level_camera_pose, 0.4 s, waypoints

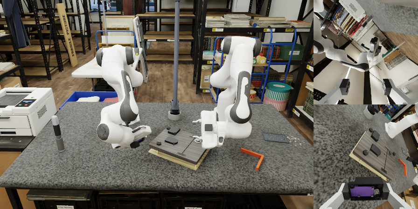R -91 692 1017, 49 57 66, 81 -57 -10, 49. L 201 649 1040, -100 0 3, -2 70 -71, 56. Camera 879, 0 44 90, 100 0 0
R477673504549557566581443490049 L550662510400500503498570429056

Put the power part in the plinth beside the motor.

R490670506571543555567436462039
